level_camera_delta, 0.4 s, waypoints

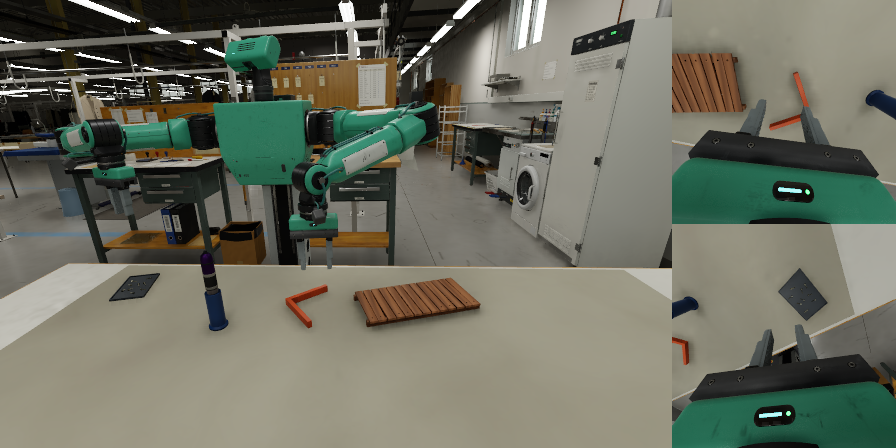R -604 247 875, 0 100 0, -91 0 42, 32. L -61 354 716, 0 100 -5, -100 0 -2, 52. Base. Camera 515, -1 33 94, 100 4 0

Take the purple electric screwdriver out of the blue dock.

R500500500500500500501 L410461494501517500500 B500500500
